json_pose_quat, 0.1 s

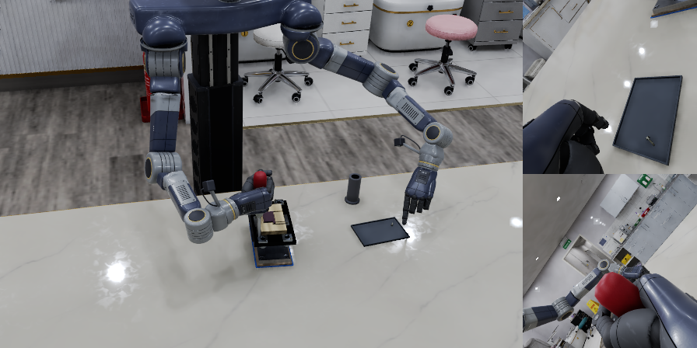R 428 -40 248, -78 63 8, 63 77 10, 0, tips 35 62 103, 20 36 71, 5 36 68, -9 32 63, -22 31 60. L 505 393 63, 0 0 -100, -64 77 0, 63, tips 15 7 124, 15 -98 126, 6 -44 74, -10 -41 66, -21 -39 59. Base. Camera 1620 -558 1149, -76 32 -57, 38 93 2
{"right": {"position": [0.428, -0.040, 0.248], "rotation": [0.681, -0.194, -0.649, -0.278], "gripper": 0.000, "thumb": [0.035, 0.062, 0.103], "index": [0.020, 0.036, 0.071], "middle": [0.005, 0.036, 0.068], "ring": [-0.009, 0.032, 0.063], "little": [-0.022, 0.031, 0.060]}, "left": {"position": [0.505, 0.393, 0.063], "rotation": [0.001, 0.342, -0.940, 0.002], "gripper": 0.063, "thumb": [0.015, 0.007, 0.124], "index": [0.015, -0.098, 0.126], "middle": [0.006, -0.044, 0.074], "ring": [-0.010, -0.041, 0.066], "little": [-0.021, -0.039, 0.059]}, "base": [0.000, 0.000, 0.000]}

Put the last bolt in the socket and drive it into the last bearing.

{"right": {"position": [0.429, -0.040, 0.242], "rotation": [0.691, -0.194, -0.639, -0.279], "thumb": [0.034, 0.065, 0.102], "index": [0.022, 0.046, 0.055], "middle": [0.005, 0.045, 0.056], "ring": [-0.011, 0.044, 0.055], "little": [-0.022, 0.039, 0.049]}, "left": {"position": [0.503, 0.392, 0.062], "rotation": [-0.001, 0.387, -0.922, 0.003], "gripper": 0.045, "thumb": [0.015, -0.008, 0.118], "index": [0.015, -0.090, 0.125], "ring": [-0.010, -0.040, 0.065]}}
